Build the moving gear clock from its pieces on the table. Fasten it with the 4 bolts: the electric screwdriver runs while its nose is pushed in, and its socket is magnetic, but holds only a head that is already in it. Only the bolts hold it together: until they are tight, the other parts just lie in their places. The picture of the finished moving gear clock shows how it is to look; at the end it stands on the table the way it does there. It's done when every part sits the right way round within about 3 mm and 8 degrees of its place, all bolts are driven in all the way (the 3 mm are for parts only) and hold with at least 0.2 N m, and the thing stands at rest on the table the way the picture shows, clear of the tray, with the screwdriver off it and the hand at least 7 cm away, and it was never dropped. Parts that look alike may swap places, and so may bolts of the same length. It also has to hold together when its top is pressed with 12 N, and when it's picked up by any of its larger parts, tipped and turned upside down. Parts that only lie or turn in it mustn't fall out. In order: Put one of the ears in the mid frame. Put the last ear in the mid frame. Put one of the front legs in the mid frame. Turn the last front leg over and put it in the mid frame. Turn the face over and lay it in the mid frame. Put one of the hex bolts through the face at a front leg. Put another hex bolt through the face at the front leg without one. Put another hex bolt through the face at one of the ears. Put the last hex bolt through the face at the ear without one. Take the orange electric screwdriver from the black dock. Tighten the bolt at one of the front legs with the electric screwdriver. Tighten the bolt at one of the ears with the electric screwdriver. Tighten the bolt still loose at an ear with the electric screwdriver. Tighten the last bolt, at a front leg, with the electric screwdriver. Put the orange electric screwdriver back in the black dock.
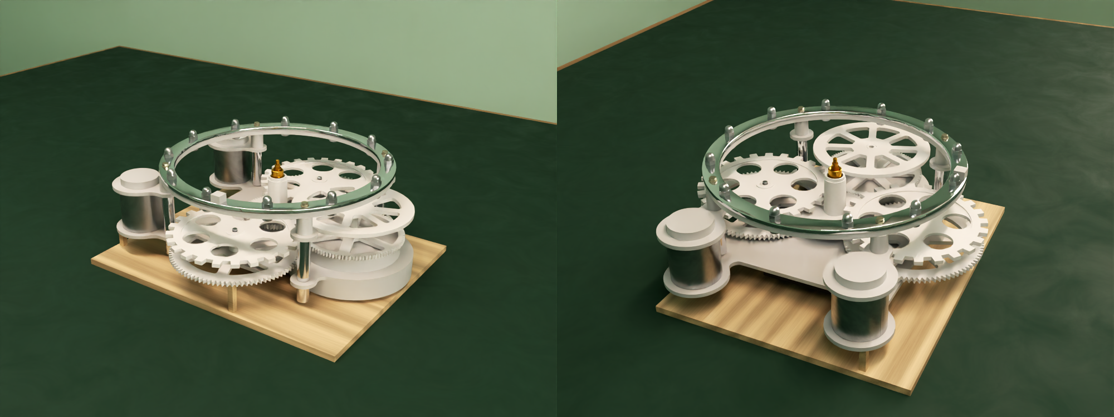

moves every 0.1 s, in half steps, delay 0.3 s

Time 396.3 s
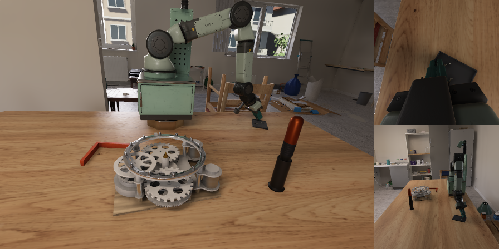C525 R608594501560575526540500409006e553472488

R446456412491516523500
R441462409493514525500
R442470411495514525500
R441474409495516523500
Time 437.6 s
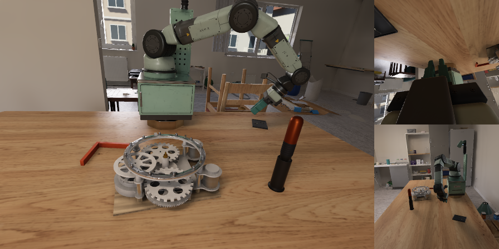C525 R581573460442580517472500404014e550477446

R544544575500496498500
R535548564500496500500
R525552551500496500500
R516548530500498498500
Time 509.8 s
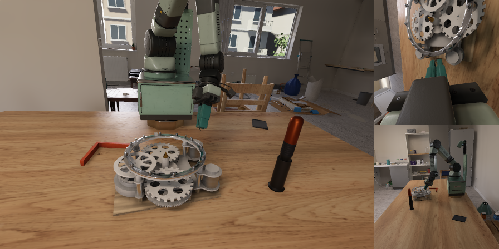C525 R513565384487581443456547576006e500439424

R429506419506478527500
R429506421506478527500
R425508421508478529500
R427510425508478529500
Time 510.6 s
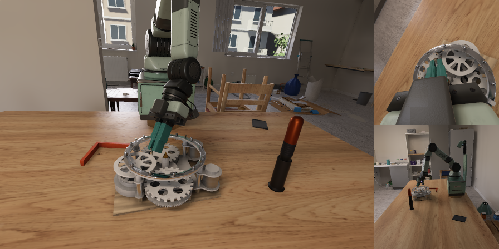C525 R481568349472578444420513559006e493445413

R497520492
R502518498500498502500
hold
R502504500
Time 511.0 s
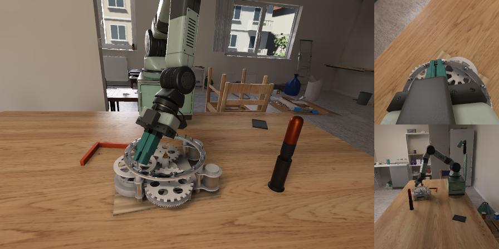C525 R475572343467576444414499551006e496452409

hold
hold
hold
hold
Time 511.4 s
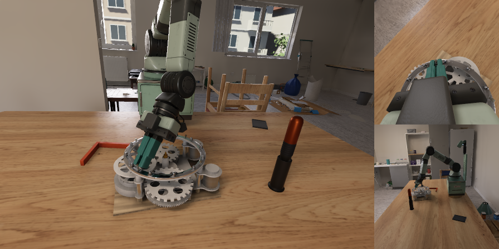C525 R475574342467576444413499550006e496454407

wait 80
R500502500
R500504500
R500504500
hold
hold
hold
hold
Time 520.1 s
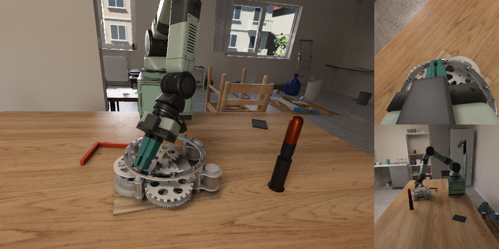C525 R476574343467576444413499550006e496454407

hold
hold
hold
hold
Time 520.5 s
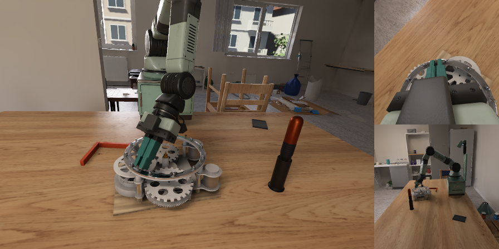C525 R476574343467576444413499550006e496454407

hold
hold
hold
hold
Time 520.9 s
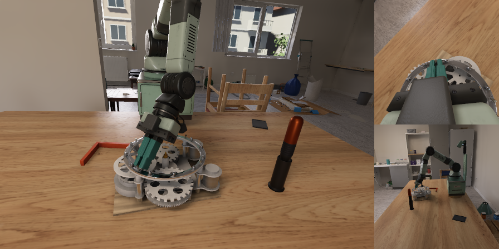C525 R476574342467576444413499550006e496454407

hold
hold
hold
hold
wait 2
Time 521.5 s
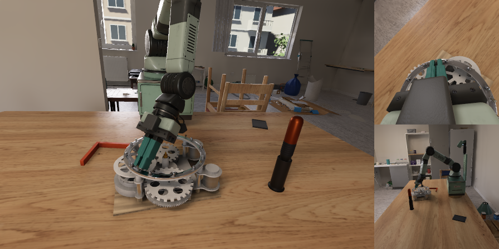C525 R476574342467576444413499550006e496454407

hold
hold
hold
hold
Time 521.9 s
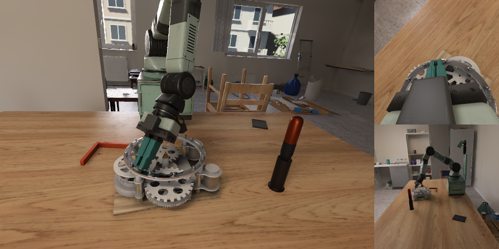C525 R476574343467576444413499550006e496454407

hold
hold
hold
hold
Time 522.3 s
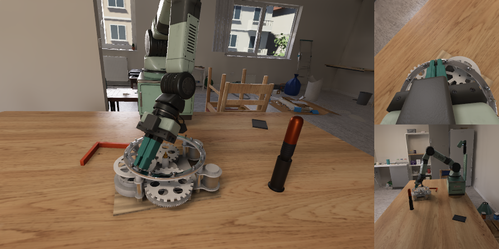C525 R476574343467576444413499550006e496454407

hold
hold
hold
hold
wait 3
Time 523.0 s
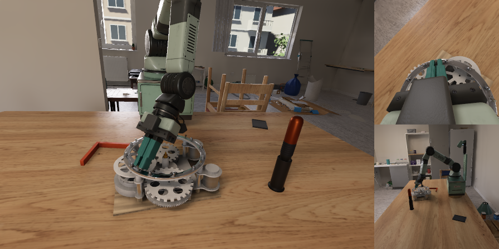C525 R476574343467576444413499550006e496454407

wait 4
R500502500
hold
R502502500
hold
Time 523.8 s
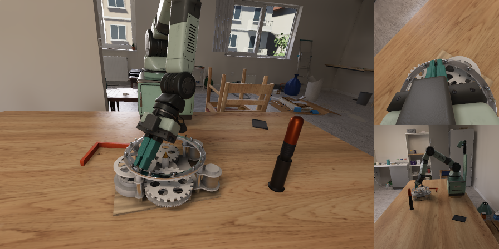C525 R476574343467576444413499550006e496454407

hold
hold
hold
hold
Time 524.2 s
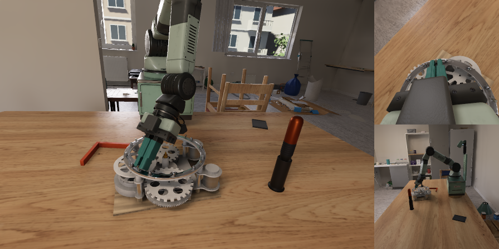C525 R476575342467576444413499550006e496455407

hold
hold
hold
hold
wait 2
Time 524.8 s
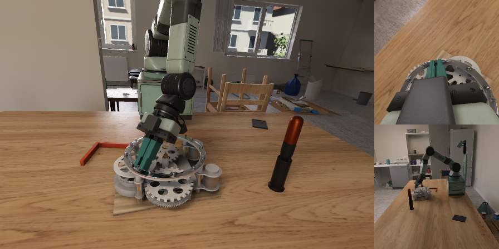C525 R476575342467576444413499550006e496455407

hold
hold
hold
hold
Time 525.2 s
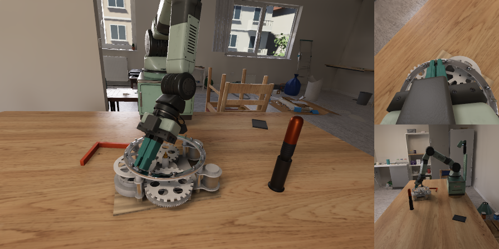C525 R476575342467576444413499550006e496455407

hold
hold
hold
hold
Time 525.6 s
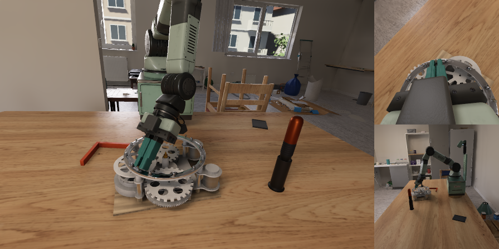C525 R476575342467576444413499550006e496455407

hold
hold
hold
hold
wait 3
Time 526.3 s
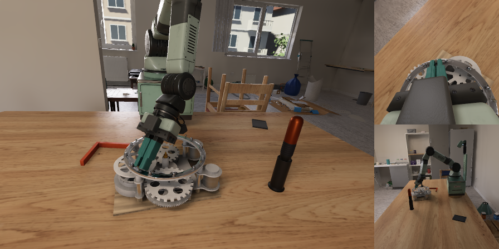C525 R476575342467576444413499550006e496455407

hold
hold
hold
hold
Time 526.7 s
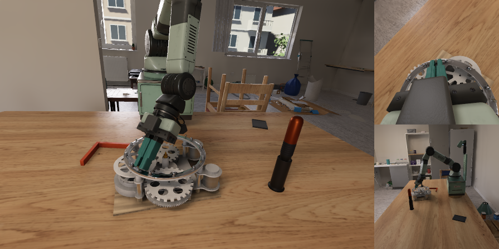C525 R476575342467576444413499550006e496455407

hold
hold
hold
hold
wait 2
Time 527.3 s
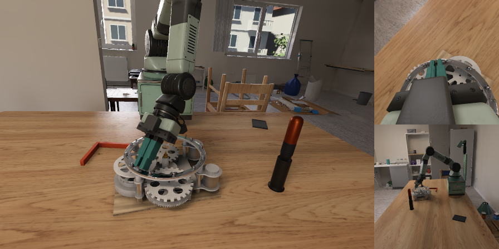C525 R476575342467576444413499550006e496455407

hold
hold
R500500498
hold
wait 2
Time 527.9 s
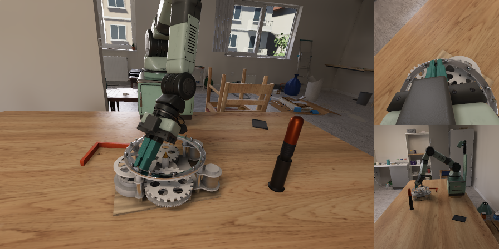C525 R476575342467576444413499550006e496455407

hold
hold
hold
hold
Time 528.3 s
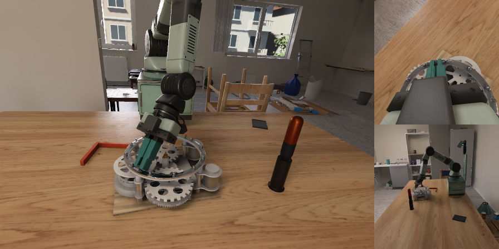C525 R476575342467576444413499550006e496455407

hold
hold
hold
hold
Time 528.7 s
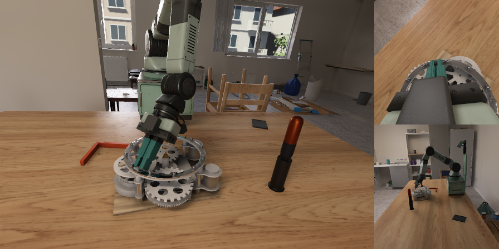C525 R476575342467576444413499550006e496455407

hold
hold
hold
hold
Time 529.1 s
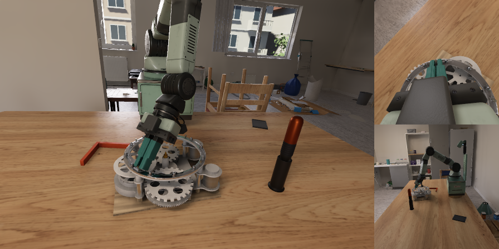C525 R476575342467576444413499550006e496455407

hold
hold
hold
hold
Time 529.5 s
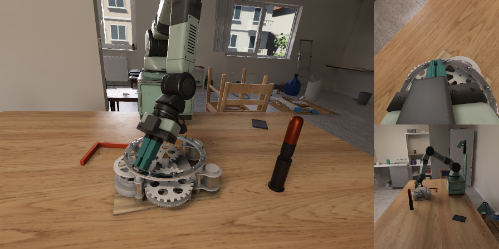C525 R476575342467576444413499550006e496455407

hold
hold
hold
hold
hold
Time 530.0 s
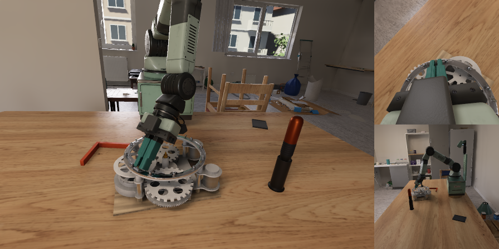C525 R476575342467576444413499550006e496455407

hold
hold
hold
hold
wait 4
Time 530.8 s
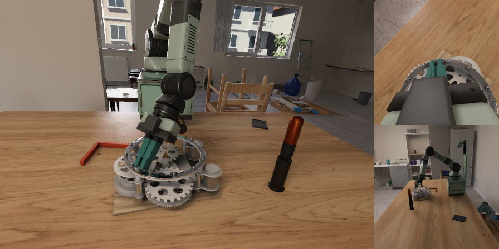C525 R476575342467576444413499550006e496455407

hold
hold
hold
hold
hold
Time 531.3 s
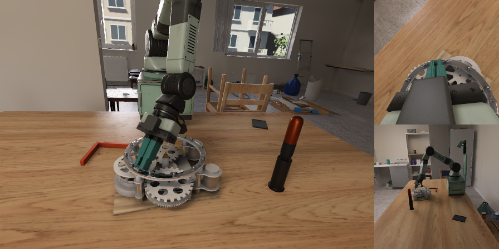C525 R476575342467576444413499550006e496455407

hold
hold
hold
hold
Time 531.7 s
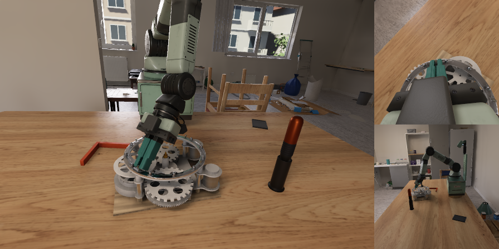C525 R476575342467576444413499550006e496455407

R500500500500500500514
R500500500500500500506
hold
hold
hold
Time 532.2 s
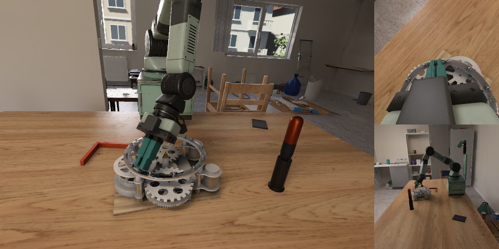C525 R476575342467576444413499550006e496455407

hold
hold
hold
hold
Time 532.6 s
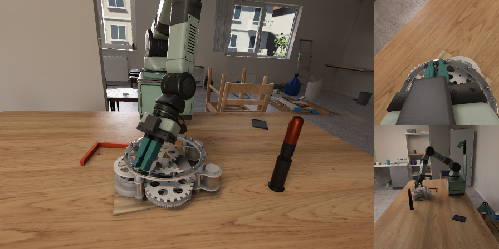C525 R476575342467576444413499550012e496455407

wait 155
R500498500
R498486500
R498470500500500500540
R504454499502496500540e494462527
R512440498504488497540
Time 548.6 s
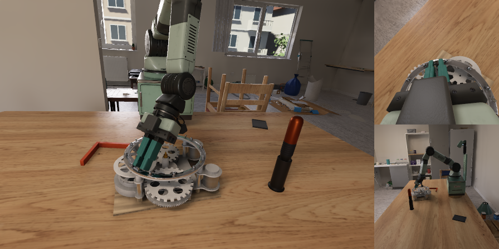C525 R476574342467576444413499550012e496455407

R529428502508476497540
R547424506512466496500
R568428509513456494500
R580438512515450494500
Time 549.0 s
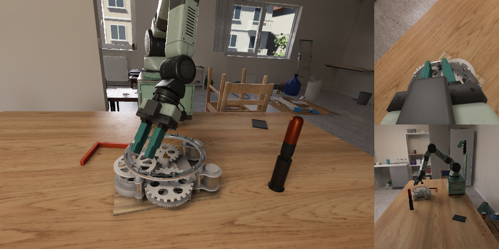C525 R477563342471577444411499545036e495447412

R589446516518448498500e573484567
R600450521518448500500
R602460525518448502500
R604468522518448502500
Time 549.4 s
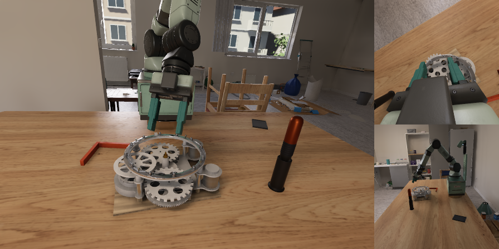C525 R493549344493584446401499512054e498436426

R604474521519448504500
R606476522517446506500e528510510
R606482522517446508500
R602486521515448508500
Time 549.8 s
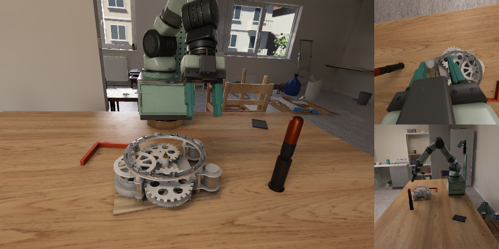C525 R515540349511591459404499473054e509435436

R600488521515446510500
R598490525514446512500
R594494526512448513500e535532491
R594496526512448513500
